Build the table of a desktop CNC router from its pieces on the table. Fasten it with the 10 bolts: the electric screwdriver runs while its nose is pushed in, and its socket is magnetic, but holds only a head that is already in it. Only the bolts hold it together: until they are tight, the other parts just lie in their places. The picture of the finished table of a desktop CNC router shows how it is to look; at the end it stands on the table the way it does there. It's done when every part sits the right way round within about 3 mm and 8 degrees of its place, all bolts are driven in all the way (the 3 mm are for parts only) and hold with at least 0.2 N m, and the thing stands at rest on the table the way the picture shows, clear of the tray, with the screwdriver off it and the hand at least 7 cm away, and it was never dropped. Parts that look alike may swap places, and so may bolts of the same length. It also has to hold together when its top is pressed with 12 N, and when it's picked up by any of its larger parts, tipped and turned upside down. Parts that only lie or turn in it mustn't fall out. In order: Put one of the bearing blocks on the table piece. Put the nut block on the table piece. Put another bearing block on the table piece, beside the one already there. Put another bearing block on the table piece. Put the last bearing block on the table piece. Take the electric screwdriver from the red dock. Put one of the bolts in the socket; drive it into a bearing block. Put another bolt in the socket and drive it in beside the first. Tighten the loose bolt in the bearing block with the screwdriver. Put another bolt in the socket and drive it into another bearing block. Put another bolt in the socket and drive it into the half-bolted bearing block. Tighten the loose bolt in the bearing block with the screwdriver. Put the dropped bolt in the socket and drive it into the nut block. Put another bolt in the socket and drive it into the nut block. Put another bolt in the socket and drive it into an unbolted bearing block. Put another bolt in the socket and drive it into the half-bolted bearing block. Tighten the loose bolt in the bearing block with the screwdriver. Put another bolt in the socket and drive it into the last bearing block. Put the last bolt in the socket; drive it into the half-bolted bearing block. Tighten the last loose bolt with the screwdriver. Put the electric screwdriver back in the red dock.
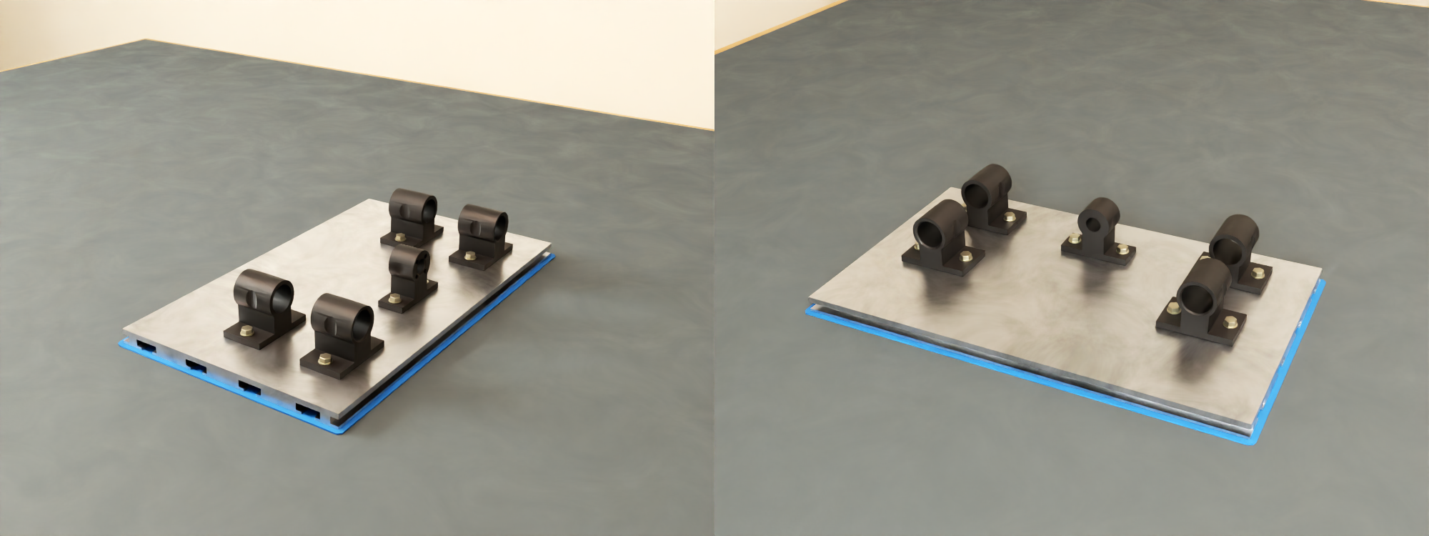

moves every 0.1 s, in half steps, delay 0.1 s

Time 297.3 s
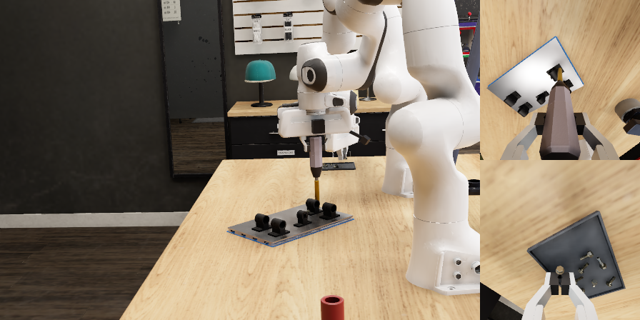C513 R586643880500600499442500419003e595499817 L549606731501600500599500513033e588495637

R458416477490514488500
R439432464485520482500
R424450458482524479500
R415466453480526479500 L500508500
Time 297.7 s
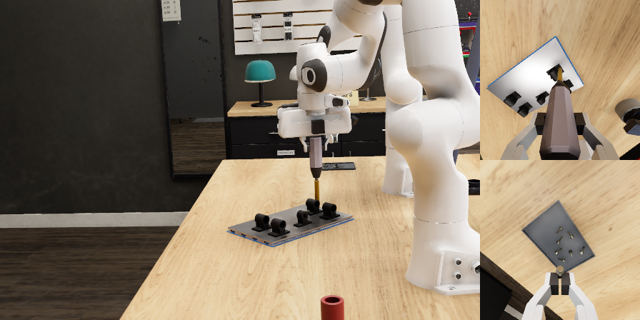C513 R575628873511599489431500428003e604493806 L549607731501600500599499513033e588495637

R409476450478526479500
R408484447477526482500
R409488440475526482500
R412490434473526484500
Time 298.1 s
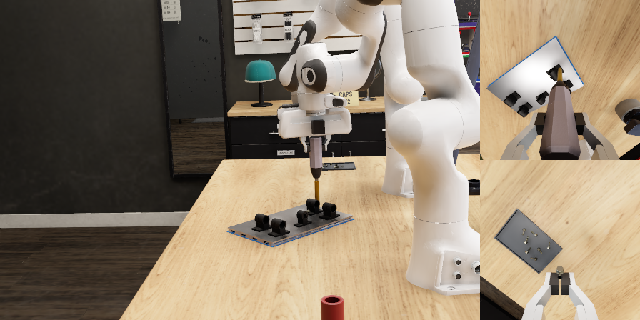C513 R556624862521594471418501443003e595495804 L549607731501600500599499513033e588495637

R415488429473526486500
R418488424473526486500 L502508500
R422488420472528489500
R427488415470528489500
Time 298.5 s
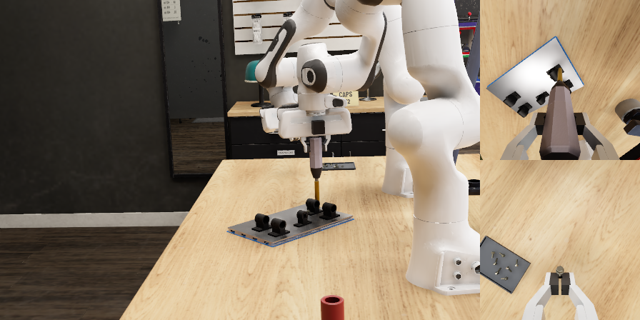C513 R539621847522584451408501460003e586499802 L550607731500600500599500513033e588495637

R433488412470528491500
R436488409470528493500 L500508498
R440488407469528495500
R445488404469528495500
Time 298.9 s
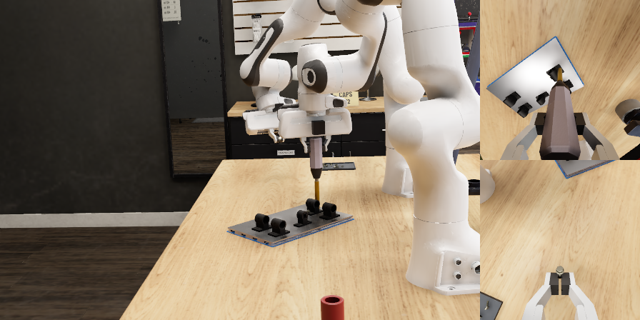C513 R527618831517573434403501477003e582501801 L550607731500600500599500513033e588495637

R453488400469528497500e490504488
R458488397469528499500
R464488396470528501500
R470486395470530501500
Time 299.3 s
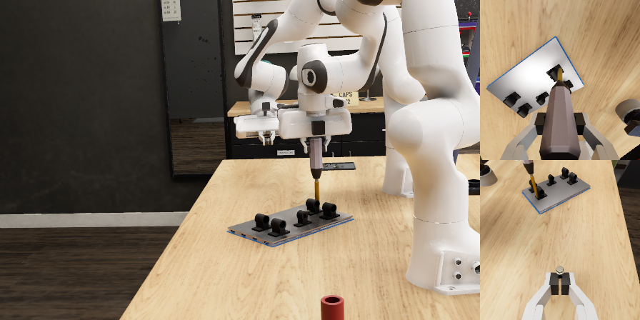C513 R518616810504557418400501496003e581501799 L549607731500600500599500513033e588495637

R476486393470530503500 L500508500
R482486392468528505500
R484488393468528505500 L500508500
R482490395471528507500
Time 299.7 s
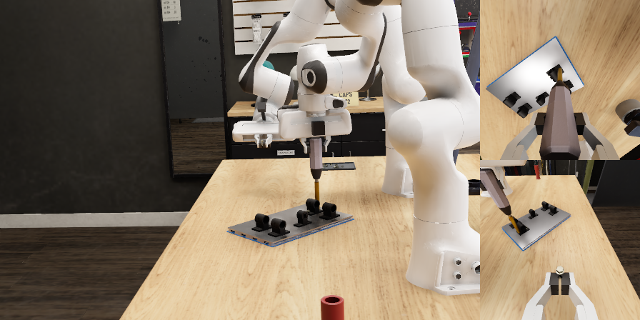C513 R512612785483535408402500519003e584499795 L549608731501600500599499513033e587495637

R480490394475526506500
R478492394479522506500
R477494396487516504500 L500508500
R476498405492508503500
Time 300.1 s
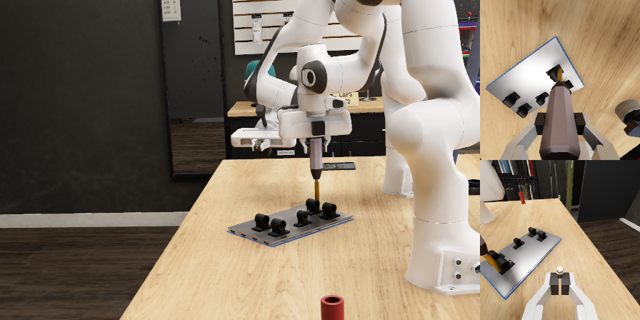C513 R509611766469521407405501532003e585498792 L549608731501600500599499514033e587495637

R474498417
R477500433
R482502452
R487502472
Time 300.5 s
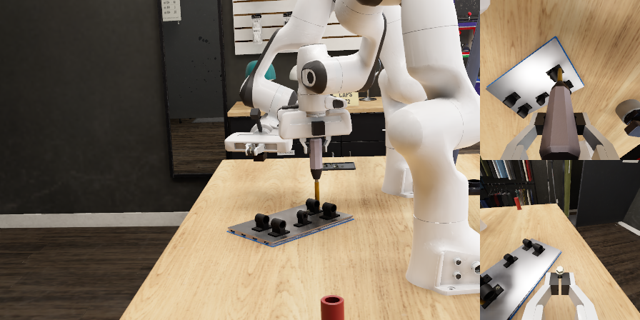C513 R504610749467519408406500534003e583498786 L549608732501600500599500513033e587495638

R494502487500502500500
hold
hold
hold
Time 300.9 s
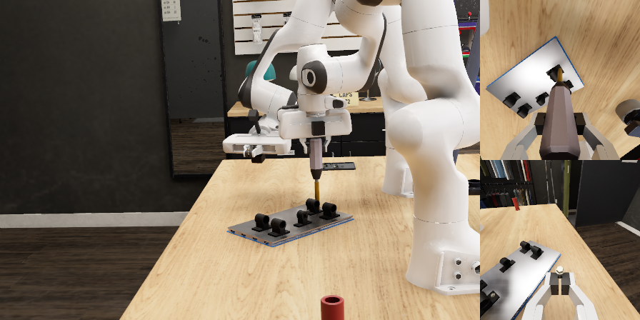C513 R503610747466519408406501535003e583499785 L549608731501600500599499513033e587495638

hold
R500500500
hold
hold
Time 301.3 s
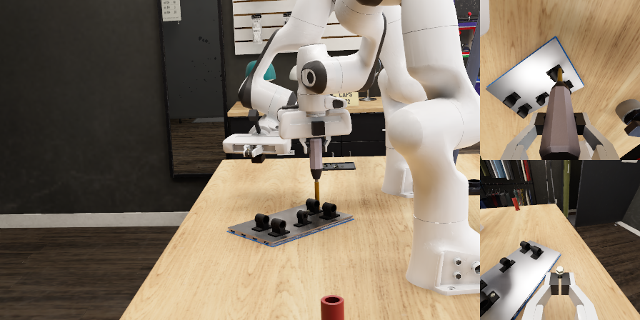C513 R503610747466519408406501535003e583499785 L549608731501600500599499513033e587495638

hold
hold
hold
hold
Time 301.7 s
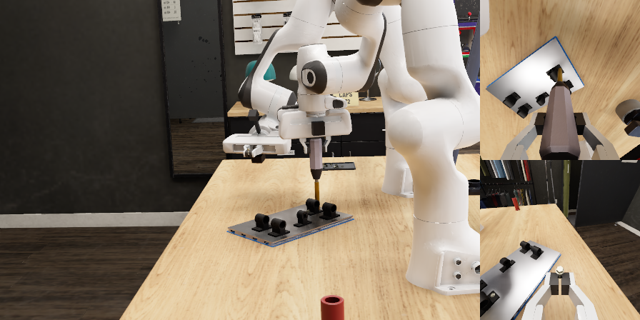C513 R503610747466519408406500535003e583499785 L549608731501600500599499513033e587495638

hold
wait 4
L500506498
L502498500
L502490500
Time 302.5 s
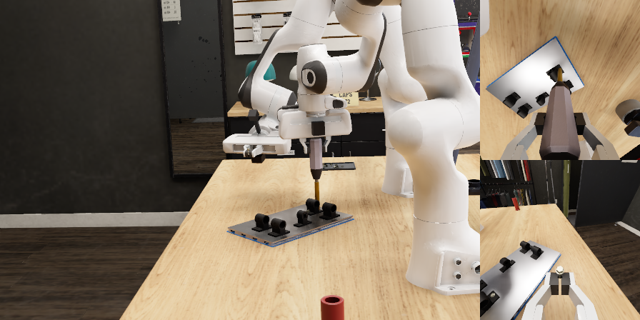C513 R503610747466519408406500535003e583499785 L549608731501600500599499513033e588495637

L502482500
L500472500
L501450504
L498436502
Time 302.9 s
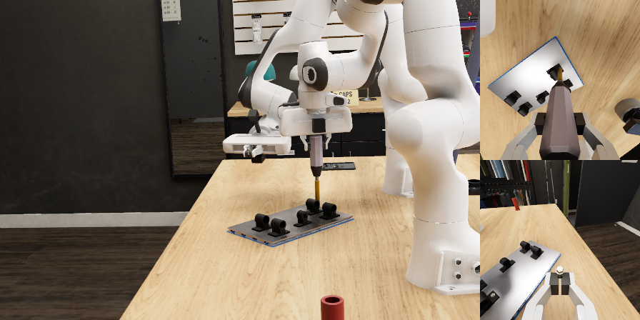C513 R503610747466519408406500535003e583499785 L550603731500600500599500513033e589494635

L491434493
L479446483
L464478469
L460510464
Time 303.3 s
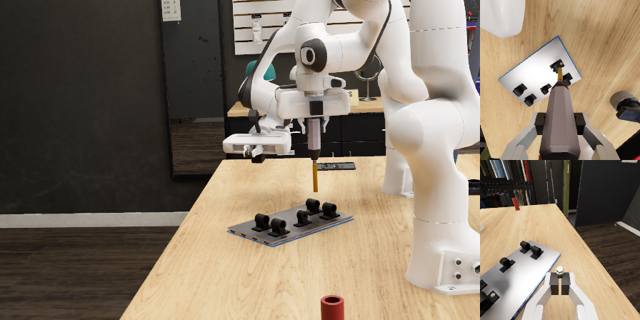C513 R503610747466519408406500535003e583499785 L547592729500600500599500513033e592492629

L471542474
L488552492
L500548500
L500532502
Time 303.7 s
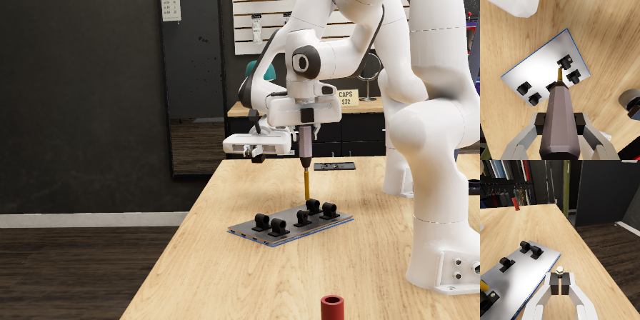C513 R503610747466519408406501535003e583499785 L542600725501600500599499513033e589493632

L505518503
L507510503
L504506501
L500504500
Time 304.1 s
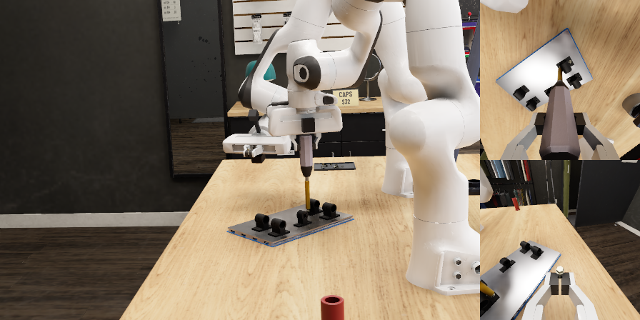C513 R503610747466519408406500535003e583499785 L543604725500600500599500513033e588494633

L500502500
L500502500
L500502500
L500502500
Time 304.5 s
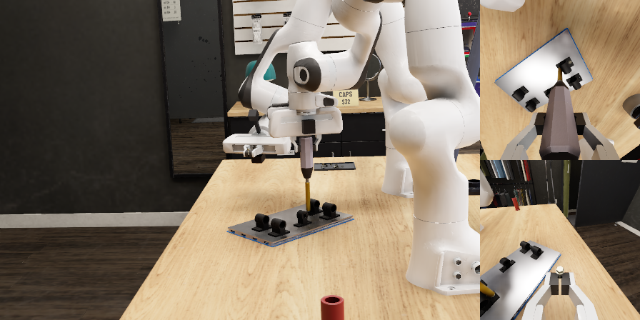C513 R503610747466519408406500535003e583499785 L542605725500600500599500513033e588494634

L500504500
L500506500
L500508500
hold
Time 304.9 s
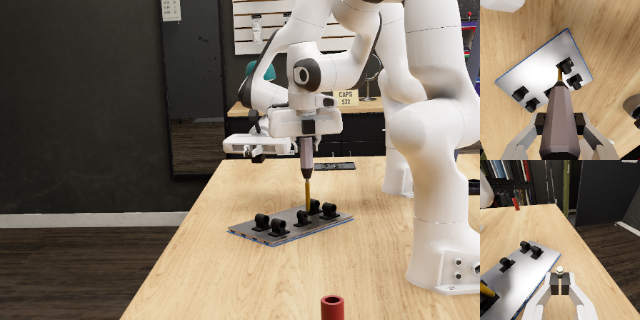C513 R503610747466519408406500535003e583499785 L542606726500600500599500513033e587494634

L502508498
L502508498
L500510498
L500506500
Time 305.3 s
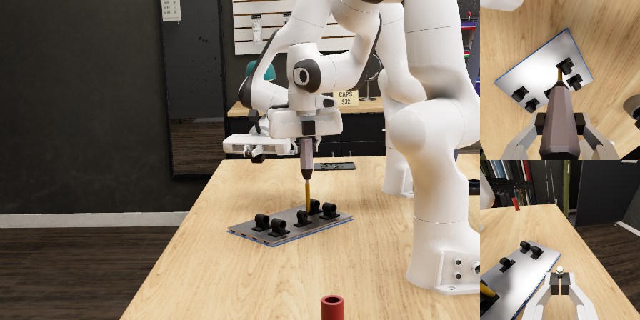C513 R503610747466519408406500535003e583499785 L542606725500600500599500513033e587494634

L500508500
hold
L500510500
hold
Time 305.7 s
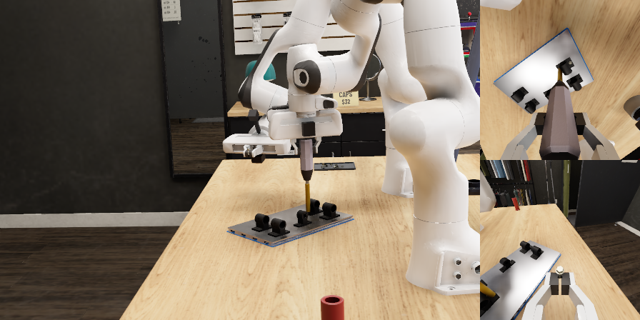C513 R503610747466519408406500535003e583499785 L542607726500600500599500513033e587494635

hold
hold
hold
L502508498
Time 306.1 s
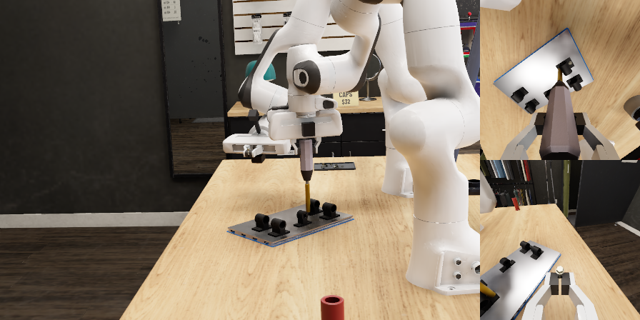C513 R503610747466519408406500535003e583499785 L542607726501600500599499513033e587494635

hold
L500508498
hold
hold
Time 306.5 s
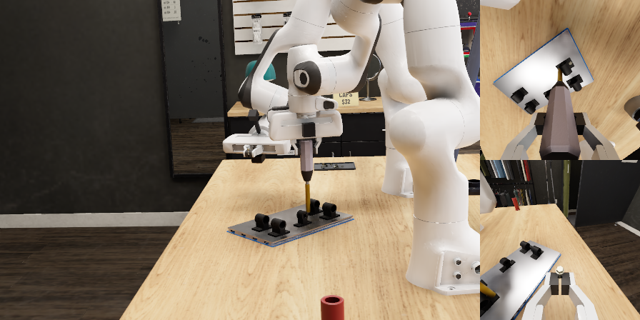C513 R503610747466519408406500535003e583499785 L542607726501600500599499513033e587494635

L502510498
hold
hold
hold
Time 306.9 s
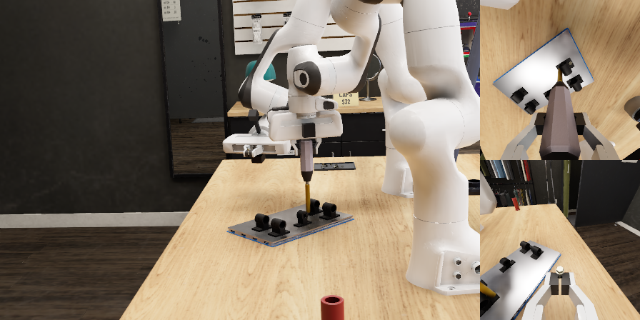C513 R503610747466519408406500535003e583499785 L542607725500600500599500513033e587494635

hold
hold
hold
hold
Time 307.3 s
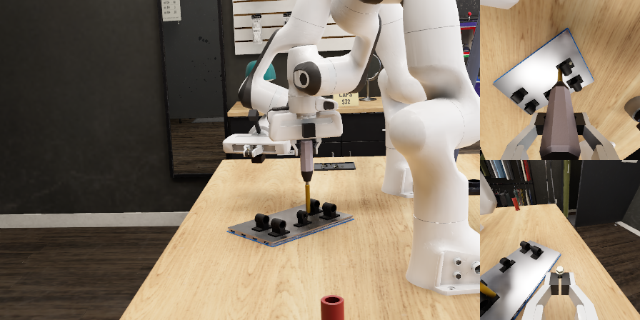C513 R503610747466519408406500535003e583499785 L542607725500600500599500514033e587494635

hold
hold
hold
hold
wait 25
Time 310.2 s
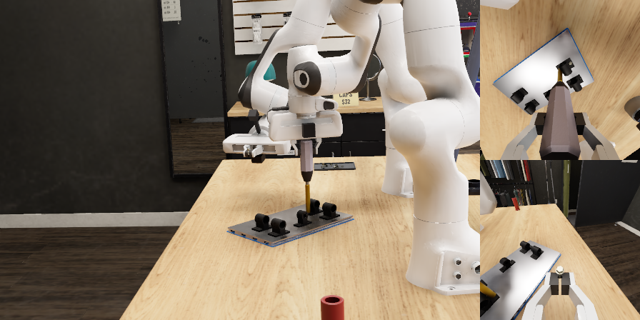C513 R503610747466519408406500535003e583499785 L542608725500600500599500513033e587494635

hold
hold
hold
hold
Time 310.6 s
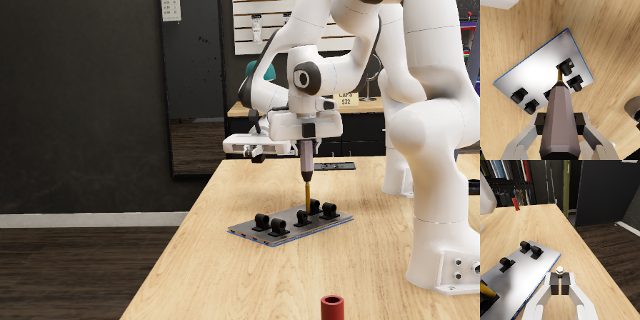C513 R503610747466519408406500535003e583499785 L542608725500600500599500513033e587494635

hold
hold
hold
hold
L500508498
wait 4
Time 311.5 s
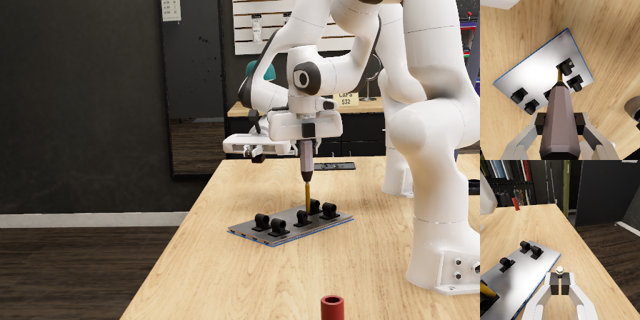C513 R503610747466519408406500535003e583499785 L542608725500600500599499513033e587494635

hold
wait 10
L500502498
L500492498
L500484498
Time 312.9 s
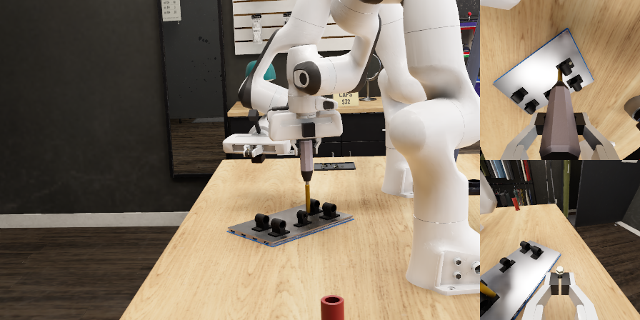C513 R503610747466519408406500535003e583499785 L542607725501600500599499513033e587494634

L499474496
L498450498
L496432501
L481420507500508500500
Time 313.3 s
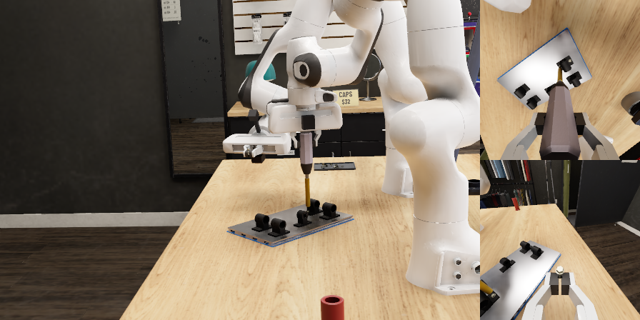C513 R503610747466519408406500535003e583499785 L542598725500600500599500513033e590492631

L464412514500516500500
L449412521500522500500
L442416526500526500500
L436424527500528500500
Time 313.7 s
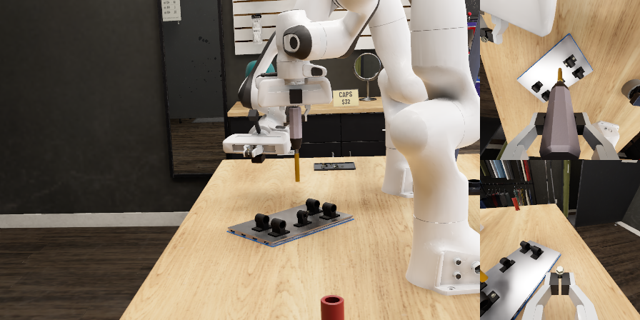C513 R503610747466519408406500535003e583499785 L533581729501600500600499497033e589492630

L433426525500528500500
L434430529500528500500
L433432534500528502500e469520536
L431442538500528502500
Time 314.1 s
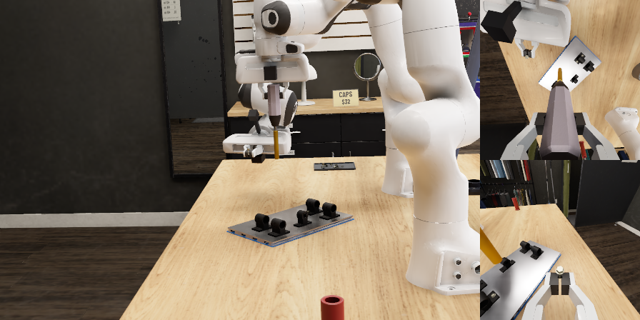C513 R503610747466519408406500535003e583499785 L519566735501600499597499476033e583496636

L432452542500526502500
L441472544500522500500
L453488546502516500500
L468500538502508502500
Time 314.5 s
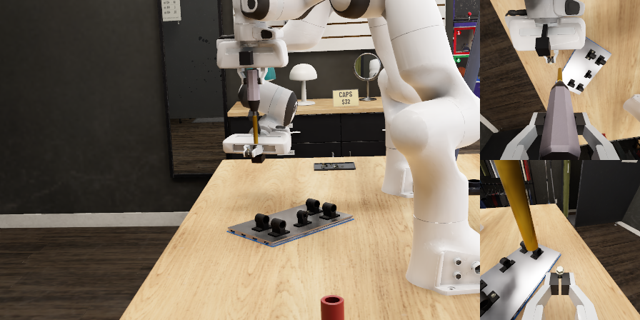C513 R503610747466519408406500535003e583499785 L506559744501600499592499460033e574504646

L478502526500504502500
L488500514
hold
hold
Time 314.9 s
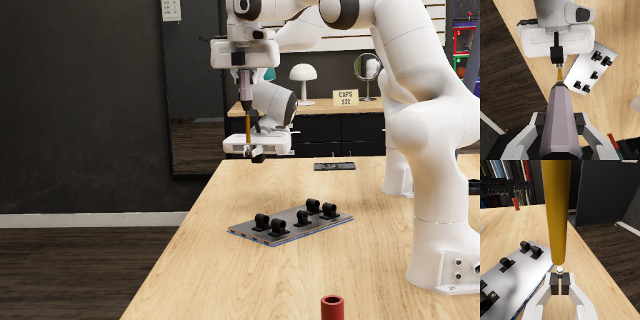C513 R503610747466519408406500535003e583499785 L503560748500600499591499458033e571507649

L500498500
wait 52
L500500500
L500506500
L498510498
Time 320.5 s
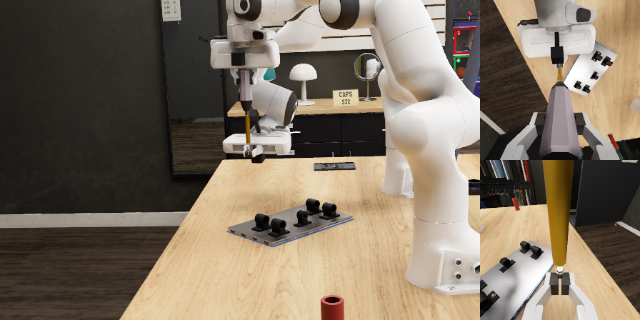C513 R503610747466519408406500535003e583499785 L503560748500600500591500459033e571507649

L498510498
L500508498
L500506500
L500504500
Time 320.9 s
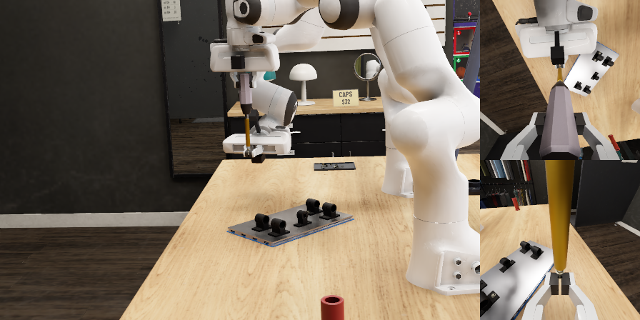C513 R503610747466519408406500535003e583499785 L503563748500600499591500459033e571507649

L500504500
L500504500
L500502500
L500502498500490500500
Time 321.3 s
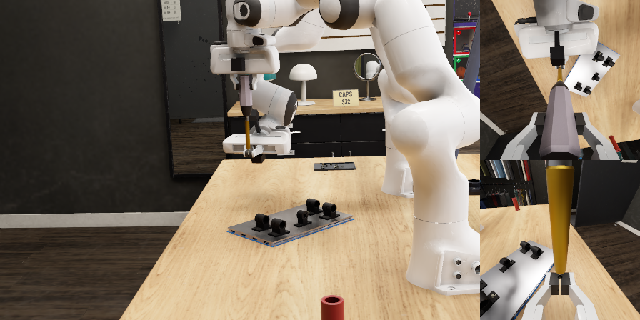C513 R503610747466519408406501535003e583499785 L503564748500600500591500459033e571507649

R500498500 L500502498502476500500
L500500498502464500500
L500500498500462500500
L500500500500462500500
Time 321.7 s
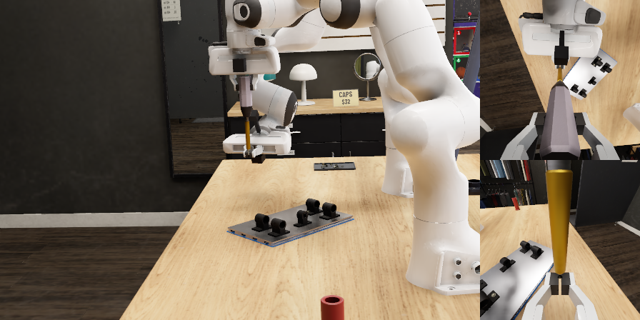C513 R503610747466519408406501535003e583499785 L503564747500600500597500477033e572506649

L500502500500462500500
L500502502500462500500
L500502502500462500500
L500502500500460500500
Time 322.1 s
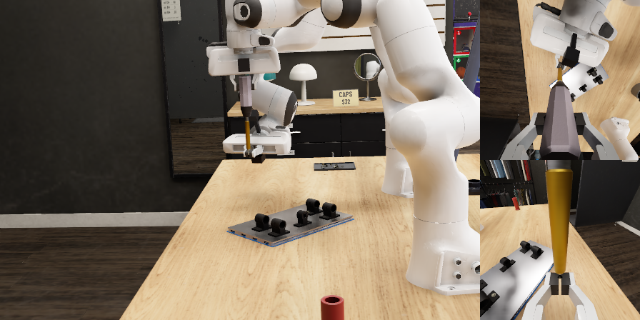C513 R503610747466519408406501535003e583499785 L503564748500600500600500506033e572507649

L500500500500460500500
L500500500500462500500
L500502500500462500500
L500502500500462500500
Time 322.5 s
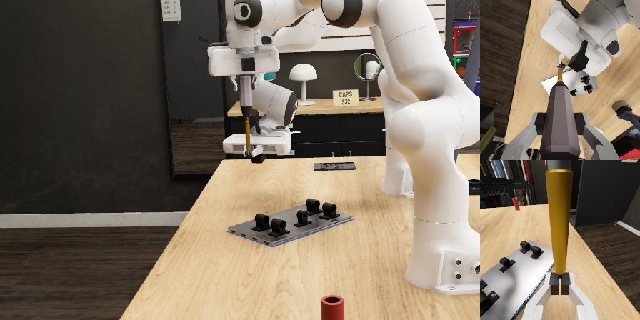C513 R503610747466519408406501535003e583499785 L503564748500600500594500535033e573506650

L500502500500462500500
L500502500500462500500
L500498500500462500500
L500498500500470500500
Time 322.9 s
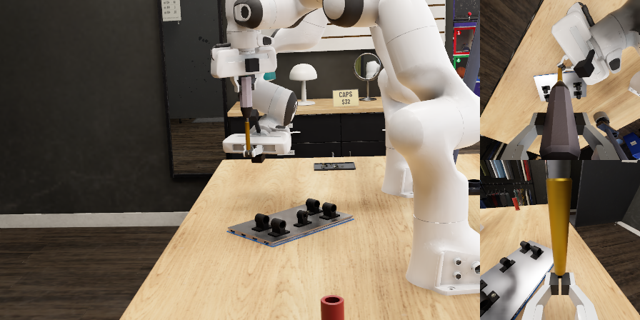C513 R503610747466519408406500535002e583499785 L503564747500600500580500561033e573506650

hold
hold
hold
hold
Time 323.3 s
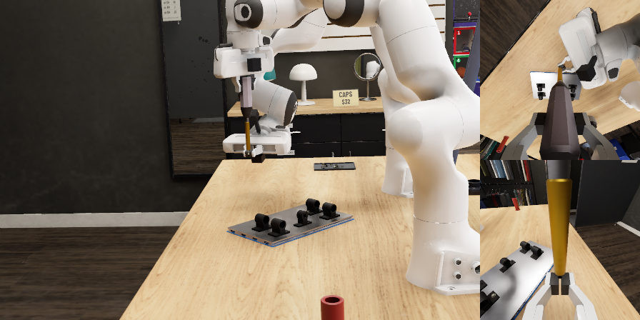C513 R503610747466519408406500535002e583499785 L503564748500600500574500568033e573506650

L500498500
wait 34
R500502500500500500519
hold
hold
hold
hold
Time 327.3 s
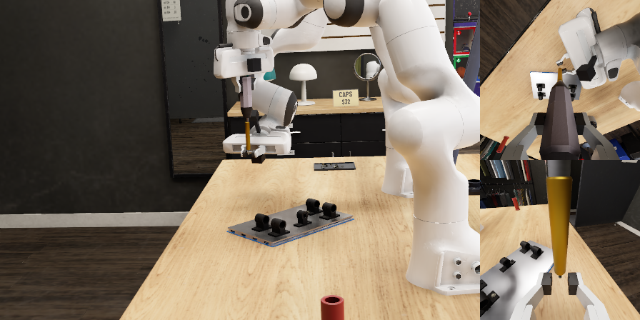C513 R503610747466519408406500535021e583499785 L503564748500600500574500568033e573506650

hold
R501498506 L499498494
R508494521 L493498481
R515492544500500500486 L491502461500504500500
R520494572 L495510434500512500500
